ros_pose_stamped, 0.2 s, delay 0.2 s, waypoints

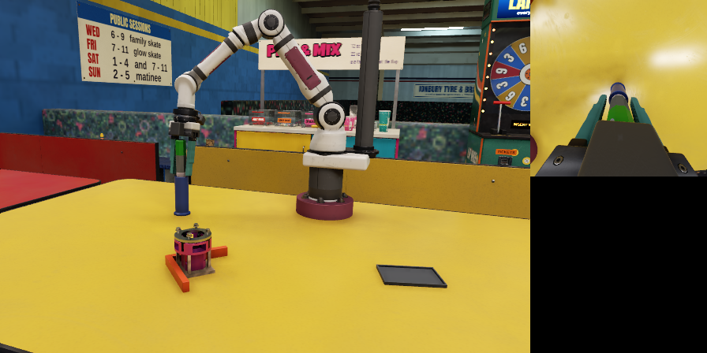R 181 -383 128, 14 -3 -99, -16 -99 1, 44. Camera 1145 196 340, -93 -31 -20, -32 95 2
pose: {position: {x: 0.1810, y: -0.3826, z: 0.1285}, orientation: {x: 0.994, y: -0.078, z: 0.071, w: 0.008}}
gripper: {position: 0.0440}

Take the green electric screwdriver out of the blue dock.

pose: {position: {x: 0.1812, y: -0.3827, z: 0.1292}, orientation: {x: 0.994, y: -0.078, z: 0.071, w: 0.008}}
gripper: {position: 0.0003}
